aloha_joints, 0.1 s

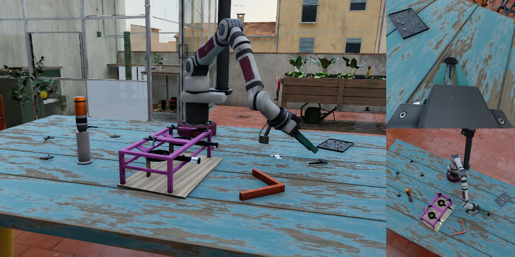R joints -38 58 88 57 60 -151, 277 450 55, -32 69 -64, 91 42 0, 20. Camera 1343 339 364, -94 -25 -24, -26 97 1
[-0.669, 1.008, 1.530, 1.000, 1.040, -2.628, 0.25]

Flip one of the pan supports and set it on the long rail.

[-0.668, 1.012, 1.524, 0.998, 1.041, -2.628, 0.21]
